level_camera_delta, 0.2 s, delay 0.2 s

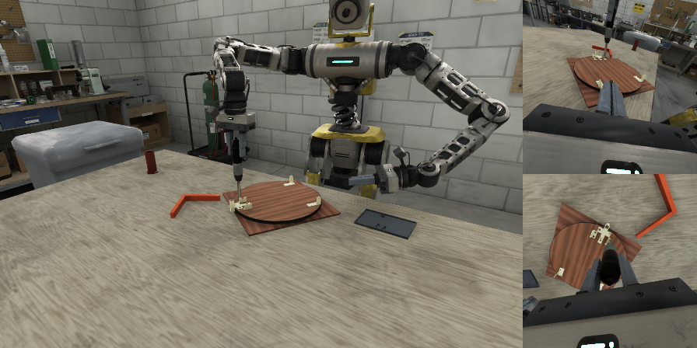R -87 289 912, -3 100 -2, -88 -2 48, 30. L 265 383 872, -97 15 19, 19 0 98, 2. Base. Camera 481, -1 37 93, 100 4 0

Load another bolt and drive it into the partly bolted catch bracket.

R502506505500502495470 L500500500500500500498 B500500500
